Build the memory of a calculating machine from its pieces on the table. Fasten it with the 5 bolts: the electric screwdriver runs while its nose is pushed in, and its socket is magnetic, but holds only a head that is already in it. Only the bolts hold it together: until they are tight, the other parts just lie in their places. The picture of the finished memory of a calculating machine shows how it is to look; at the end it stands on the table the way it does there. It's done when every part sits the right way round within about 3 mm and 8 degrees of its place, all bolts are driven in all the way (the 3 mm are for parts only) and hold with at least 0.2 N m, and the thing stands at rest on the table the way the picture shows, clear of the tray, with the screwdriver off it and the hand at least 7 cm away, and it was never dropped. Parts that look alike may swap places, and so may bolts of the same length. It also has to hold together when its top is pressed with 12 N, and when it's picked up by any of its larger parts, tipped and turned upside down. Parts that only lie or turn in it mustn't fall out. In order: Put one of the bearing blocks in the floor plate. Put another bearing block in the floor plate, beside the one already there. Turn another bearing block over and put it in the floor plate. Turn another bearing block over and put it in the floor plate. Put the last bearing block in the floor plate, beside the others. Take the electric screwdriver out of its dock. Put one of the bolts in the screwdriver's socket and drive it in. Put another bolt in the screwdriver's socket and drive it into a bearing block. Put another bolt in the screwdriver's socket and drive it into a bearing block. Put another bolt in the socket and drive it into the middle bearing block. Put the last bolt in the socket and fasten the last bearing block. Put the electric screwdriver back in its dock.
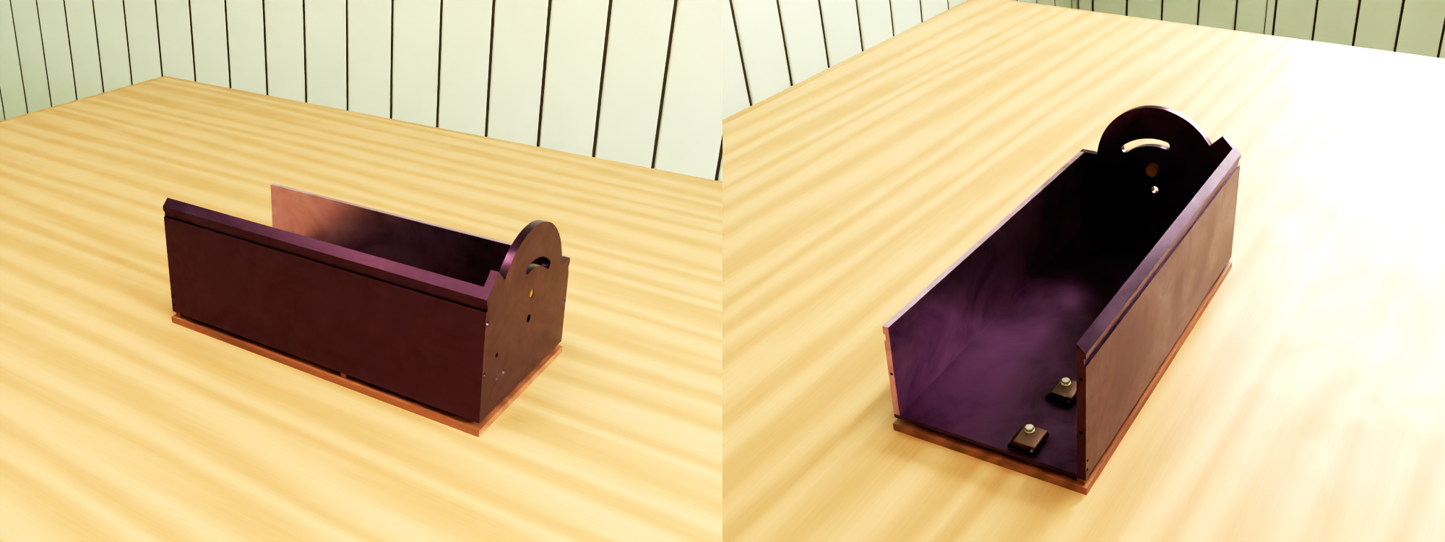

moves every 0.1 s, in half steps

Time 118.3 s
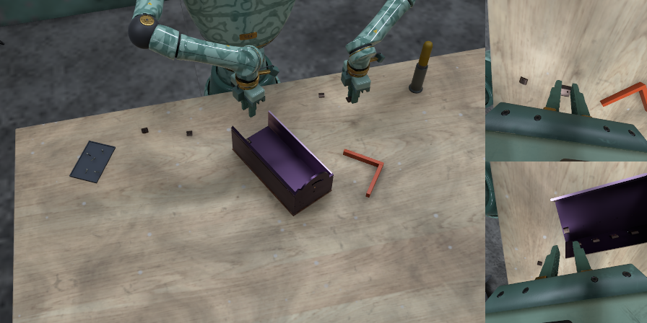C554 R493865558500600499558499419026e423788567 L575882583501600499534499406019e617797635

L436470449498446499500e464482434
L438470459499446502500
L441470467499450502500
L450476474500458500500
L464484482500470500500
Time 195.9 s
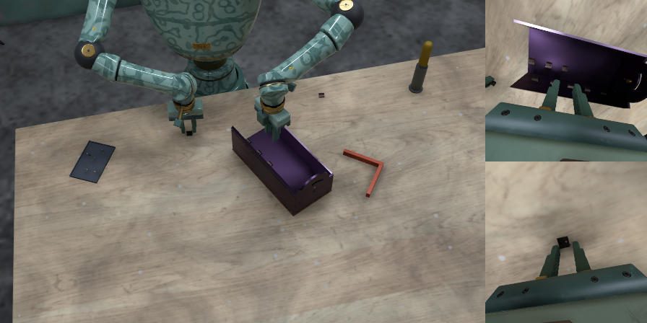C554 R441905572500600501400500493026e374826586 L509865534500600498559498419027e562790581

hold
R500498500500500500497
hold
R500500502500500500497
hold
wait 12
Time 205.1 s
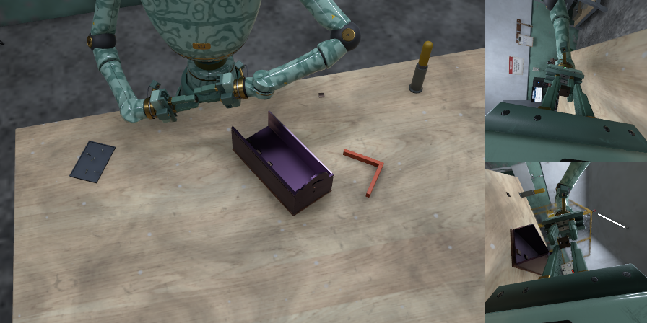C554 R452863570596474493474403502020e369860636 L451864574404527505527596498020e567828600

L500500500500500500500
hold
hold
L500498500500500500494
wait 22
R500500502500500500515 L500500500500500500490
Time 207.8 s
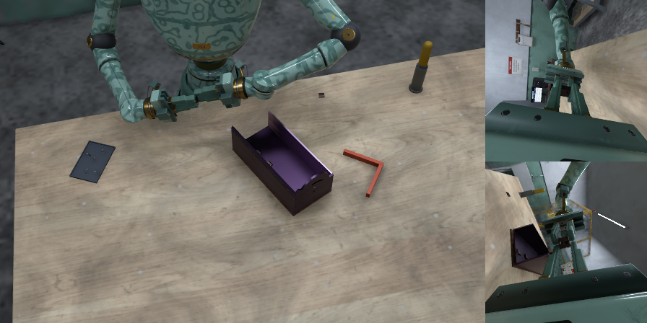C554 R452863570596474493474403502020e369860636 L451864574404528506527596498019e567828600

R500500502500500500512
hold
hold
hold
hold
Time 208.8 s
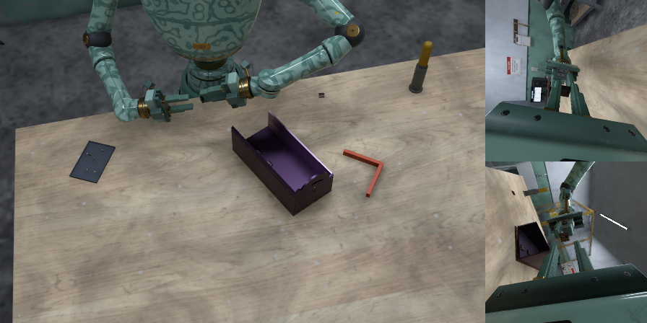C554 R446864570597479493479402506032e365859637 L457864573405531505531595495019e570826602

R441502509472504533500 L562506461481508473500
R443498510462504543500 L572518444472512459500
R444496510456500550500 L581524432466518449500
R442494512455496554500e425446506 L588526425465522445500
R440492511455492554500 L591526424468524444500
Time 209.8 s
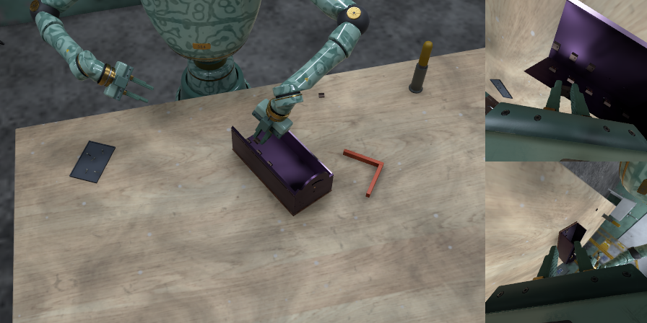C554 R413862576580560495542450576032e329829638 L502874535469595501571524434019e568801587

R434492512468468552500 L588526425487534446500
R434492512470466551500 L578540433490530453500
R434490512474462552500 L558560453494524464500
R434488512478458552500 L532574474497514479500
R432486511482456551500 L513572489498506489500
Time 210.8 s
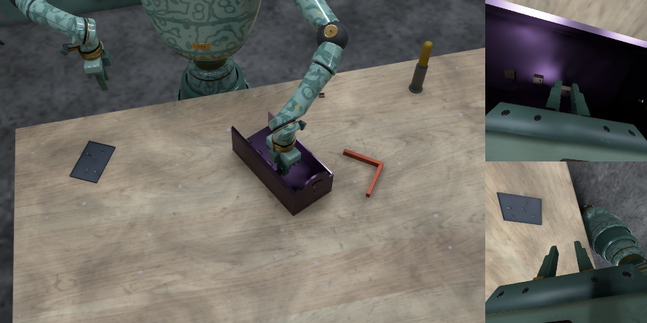C554 R379856582507600499491502600032e321805631 L517895522501600499559498419019e553808578

R474494505502482519500
R489498502502490509500
hold
hold
R502498502 L500500500
hold
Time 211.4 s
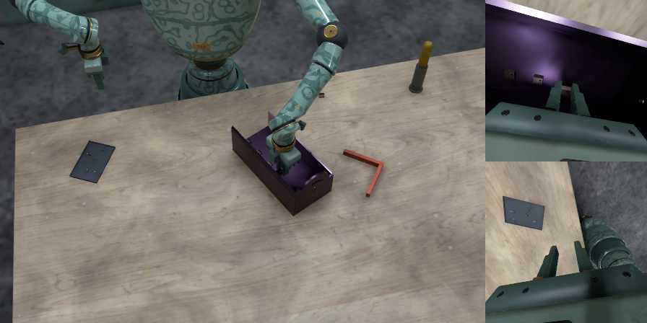C554 R377855582501600500484500599032e322804629 L517895522501600499559498419019e553808578

hold
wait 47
L502508502
L503518505
L502522502
L502518500
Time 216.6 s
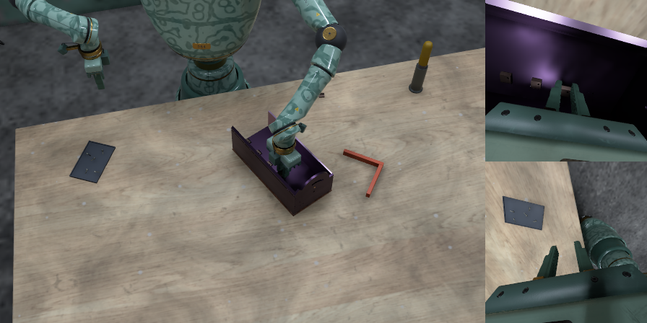C554 R377855582501600500484500599032e322804629 L518898523501600499559499419019e553810578

L500514500
hold
L498504500
L498502500
L498504502
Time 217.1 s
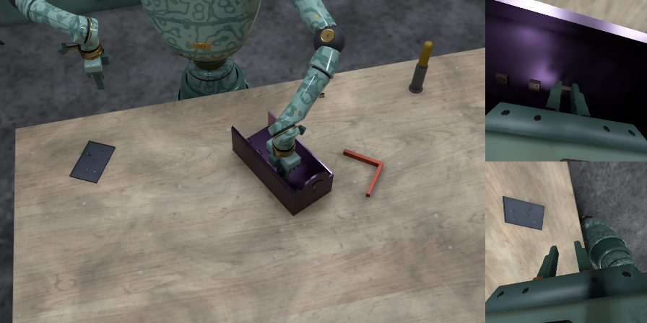C554 R377855582501600500484500599032e322804629 L518901523501600499559498419019e551811578

L500504502
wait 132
L500500502
L500498502
hold
L500498502500500500514
L500498502500500500509
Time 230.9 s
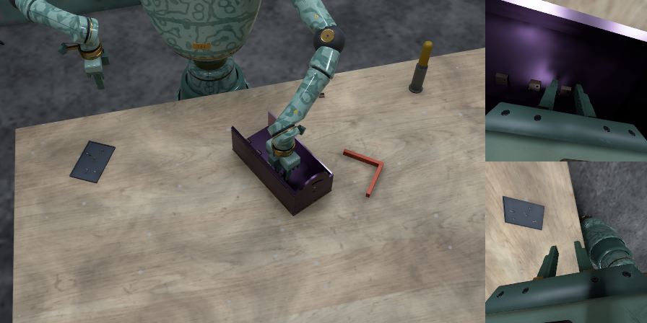C554 R377855582501600500484500599032e322804629 L517901523501600499559498419031e551812578

L502496500
L500484500
L500468500
L500444500
L500424502e525452499
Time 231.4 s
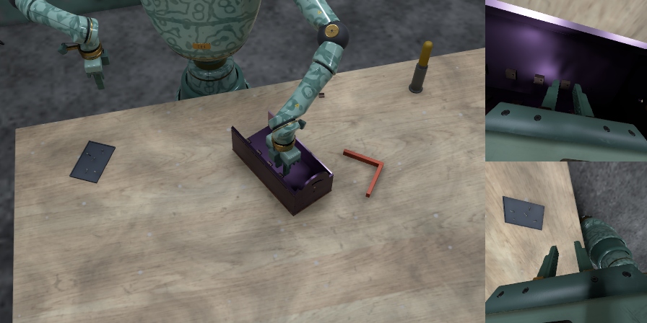C554 R377855582501600500484500599032e322804629 L517892523501600498559498419028e554808578

L504414511500496500500
L510418527502490500500
L521436552502484500500
L532460575502478500504
L540484589500472500500
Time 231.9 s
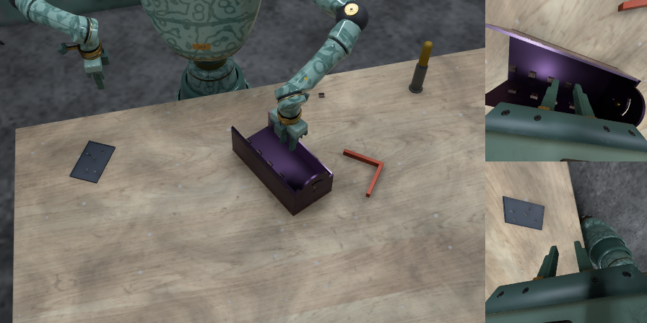C554 R377855582501600500484500599032e322804629 L523876535501600498569498428032e567796585

L541502593502470500500
L540512597502468500500
R500500500 L541514601502468500500
L541514599502468500500
L540514597502468500500
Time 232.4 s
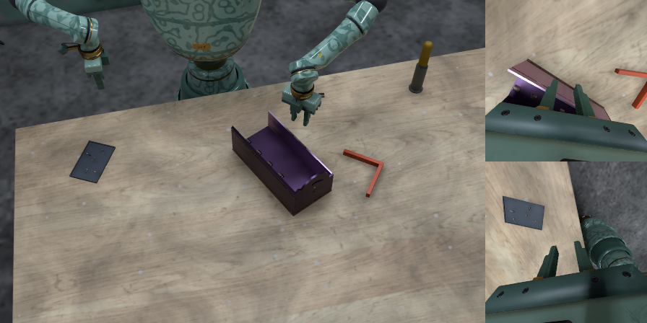C554 R377855582501600500484500599032e322804629 L534878560501600498587498451032e583795603

L541512599502468500500
L543512602502470500500
L545512602502470500500
L545512602502470500505
L545512600500468500500
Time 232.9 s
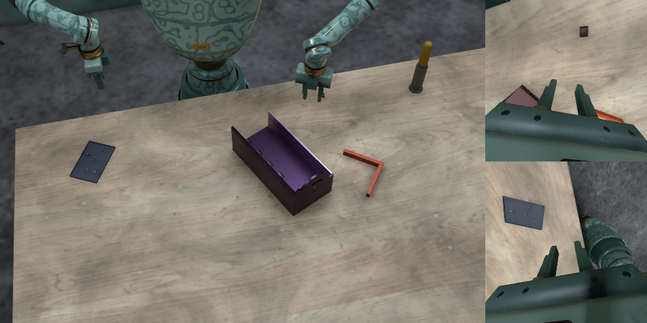C554 R377855582501600500484500599032e322804629 L544881584501600499597499475037e592793628

L544512598500468498497
L543510594502470498500
L540512589502472500500e499478594
L531524571500478500500
L520536549500486500500
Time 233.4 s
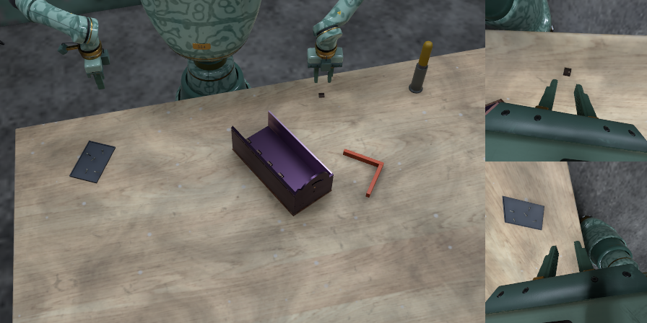C554 R377855582501600500485500599032e322804629 L556887609501600499600499502034e594788652

L510538527502492500500
L504532509
L500518502
hold
hold
hold
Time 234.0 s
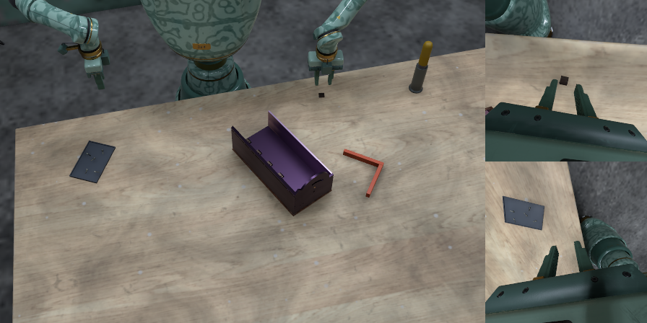C554 R377855582501600500484500599032e322804629 L556892611501600500600499504034e594789650

hold
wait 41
L500502500498500500503
L500514500e501500478
L498526500500500500493
L494542499
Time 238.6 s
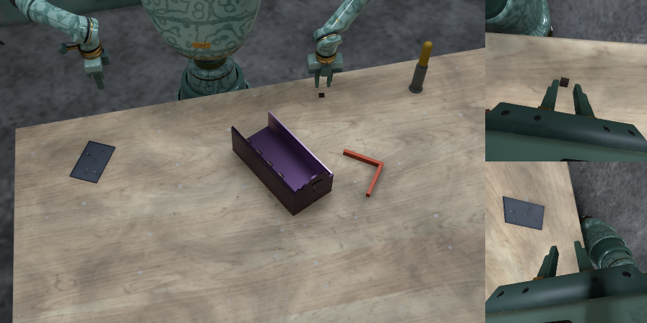C554 R377855582501600500485500599032e322803629 L556895611501600499600499504029e594789646

L494550499500502500500
L496540501
L500524502
L500512500
L500508500
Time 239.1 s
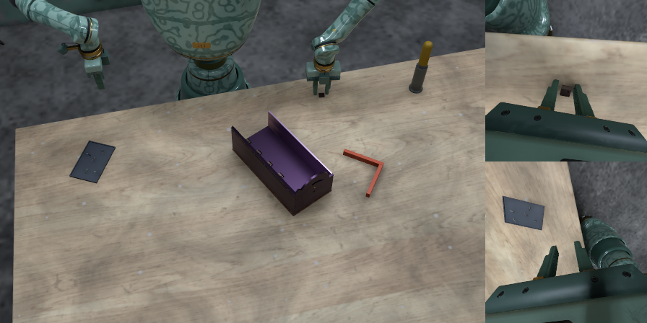C554 R377855582501600500484500599032e322803629 L555904611501600499600499503029e593793636

L500506500
L500504500
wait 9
L500502500
L500500500
hold
L500500500500500500497
hold
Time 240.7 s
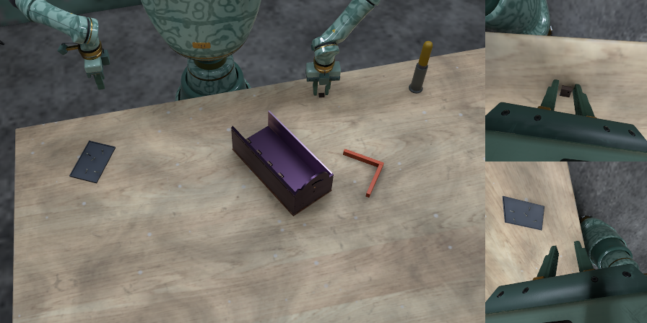C554 R377855582501600500484500599032e322803629 L555905611501600500600499503026e593793636

hold
L500500500500500500497
hold
L500500500500500500497
hold
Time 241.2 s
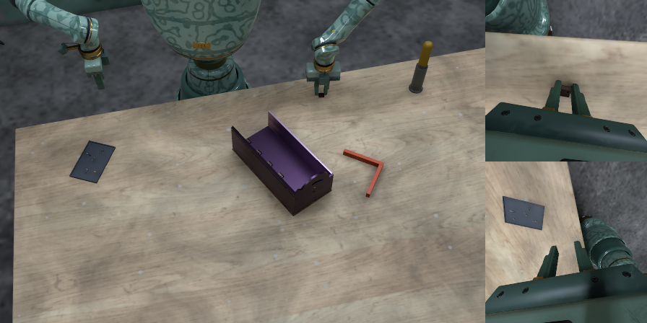C554 R377855582501600500484500599032e322803629 L555905611501600500600499503020e593793636

L500500500500500500497
hold
hold
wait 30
L500496500500500500491
L500482498500500500491
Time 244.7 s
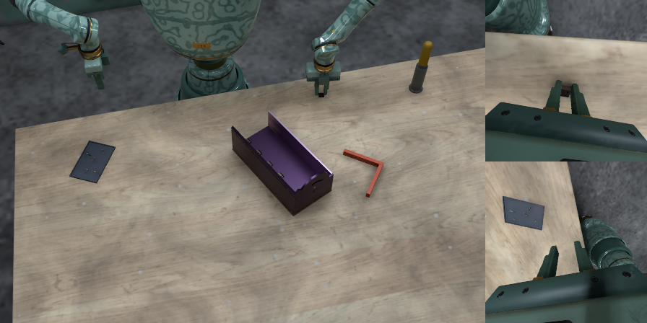C554 R377855582501600500484500599032e322803629 L555904611501600500600499503019e593793636

L500464492500500500491
L498446483500502500500
L493436468500506500500
L486440444500512500500
L481452422500516500500
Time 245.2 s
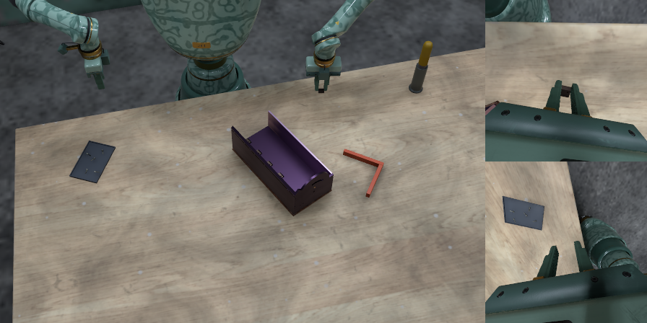C554 R377855582501600500485500599032e322803629 L553890601501600500600499497019e594790642

L478468407500520500500
L477480401500522500500
L476484398500524500500
L476484396498524500500
L476484398498524500500
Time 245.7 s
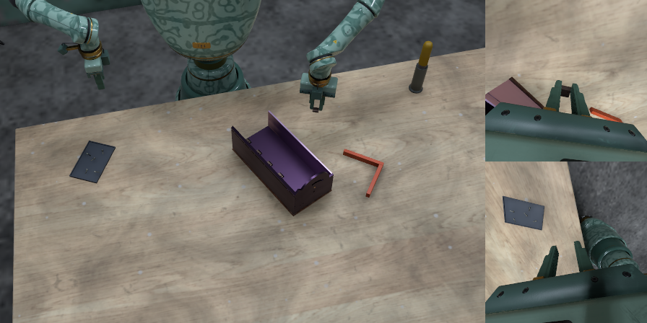C554 R377855582501600500484500599032e322803629 L547884574501600500597499476019e591794623

L477484401498524500500
L473484402498524500500
L471482401498526500500
L468482403500528500500
L468480405500528500500
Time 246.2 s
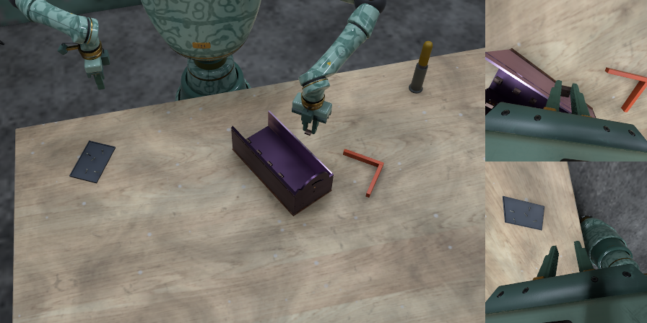C554 R377855582501600500484500599032e322803629 L539880548501600500589499453019e582796603

L468478407498530500500
L466476406498532500500
L467474409498534500500
L469478409498534500500
L471494411498532500500
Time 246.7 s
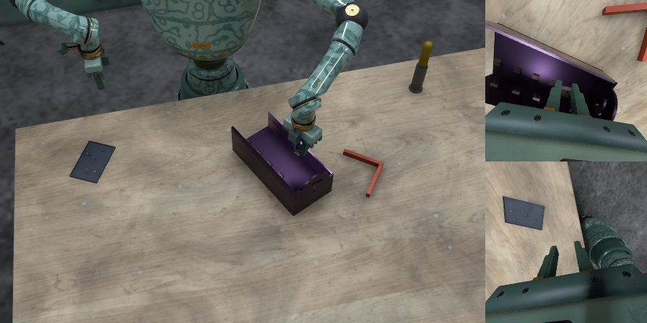C554 R377855582501600500484500599032e322803629 L531875526501600499573499431019e567798585

L473516420498530500500
L479544440498522500500
L486564460496514499500
L496574481496508499500
L503570495
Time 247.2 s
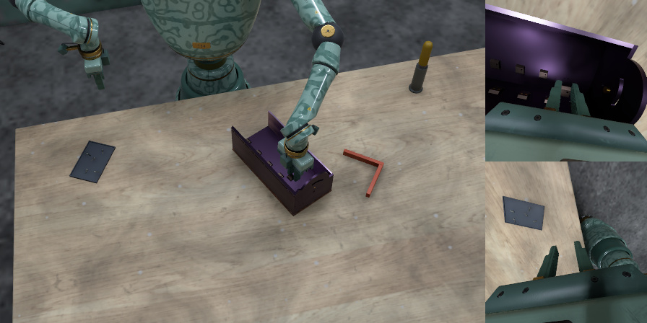C554 R377855582501600500484500599032e322803629 L525886511500600499559499419019e550807576

L504554499
L504534501
hold
L502504502
hold
hold
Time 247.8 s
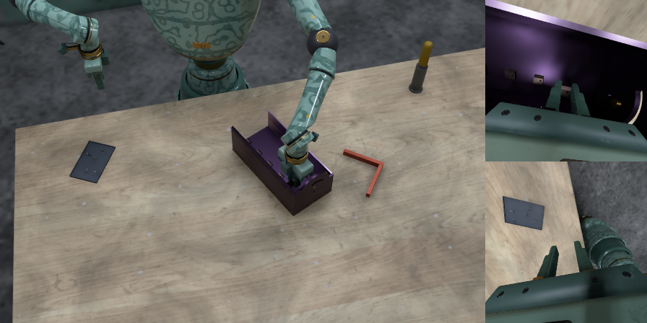C554 R377855582501600500484500599032e322803629 L526895511501600498559498419019e547812576

hold
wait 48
L500504502
L500518502
L500526500
L500522500
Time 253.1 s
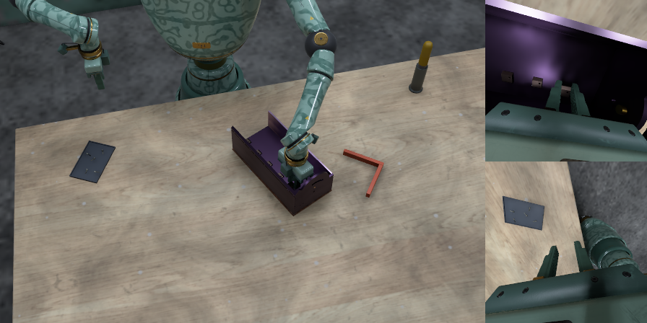C554 R377855582501600500484500599032e322803629 L526898511501600499559498419019e545814576

L500516500
L500510500
L500506498
L498504500
L500504500
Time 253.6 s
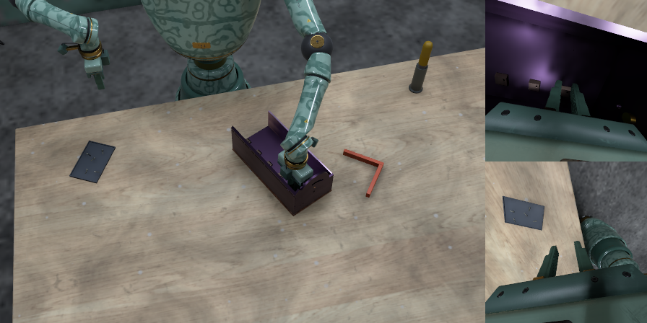C554 R377855582501600500484500599032e322803629 L526901511501600498559498419019e543816576

hold
hold
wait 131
L500500502
L500498502
hold
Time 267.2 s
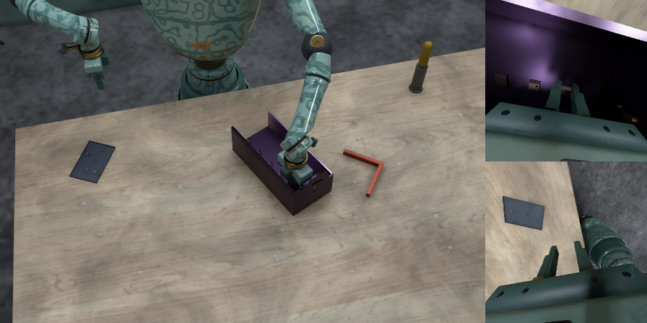C554 R377855582501600500484500599032e322803629 L526901511501600498559498419019e543816576

L500498502502500500515
L500498502500500500508
hold
hold
L500492500
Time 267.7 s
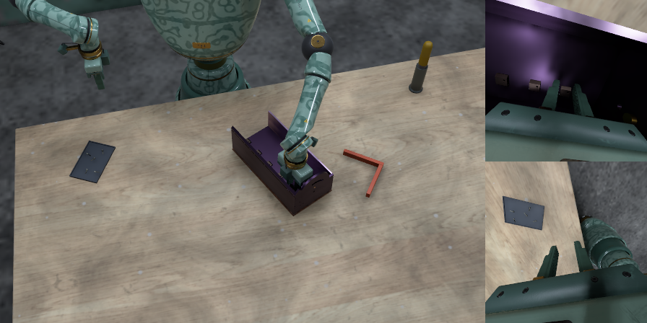C554 R377855582501600500484500599032e322803629 L526901511501600498559498419027e543816576

L500478500e507482495
L500458500
L502434500
L509424506502500500505
L521426515
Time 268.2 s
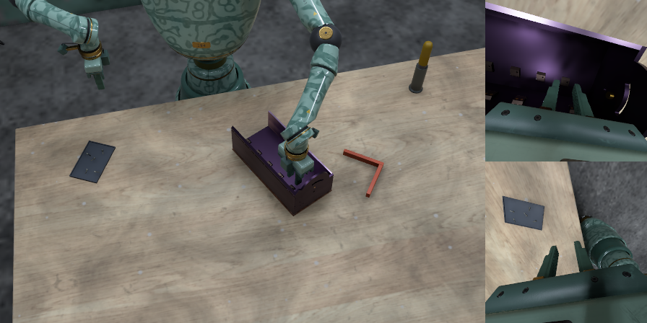C554 R377855582501600501484500599032e322803629 L526888511501600498559498419031e550808577

L541438530
L564452545
L582460557
L586462562
L585460562500500500505e574466564
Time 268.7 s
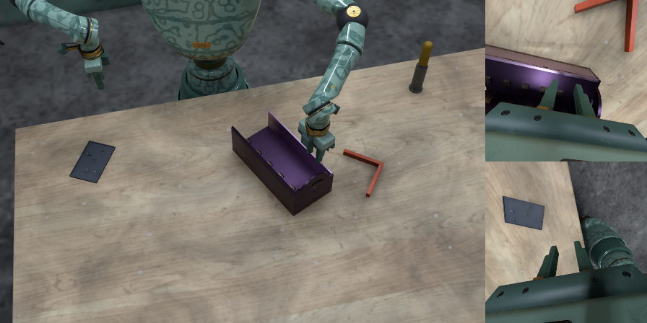C554 R377855582501600500484500599032e322803629 L543875523501600498559498419032e570799589

L583460561
L585464562502500500504
L587464562
L586466564
L584468566
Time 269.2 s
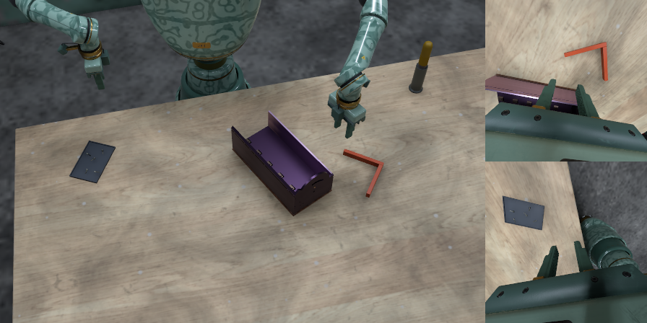C554 R377855582501600500484500599032e322803629 L565865539501600498559498419040e585793608

L579470567502500498504
L579468569
L578468571500500500503
L578470575
L576472574
